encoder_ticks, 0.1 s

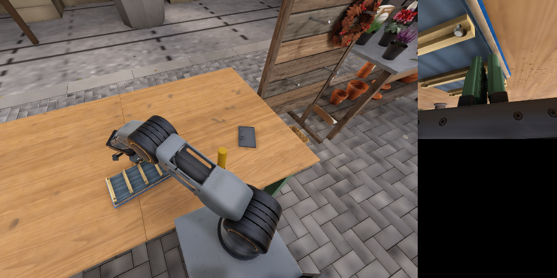R joints -34 64 69 -21 58 136, 537 251 42, 4 -34 -94, 100 3 3, 6. Torso joints 514. Base. Camera 9 138 774, 56 -23 -79, -38 -92 0
1662,2774,2839,1806,2707,3590,6,514,0,0,2048

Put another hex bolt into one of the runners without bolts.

1662,2777,2837,1806,2706,3591,0,514,0,0,2048
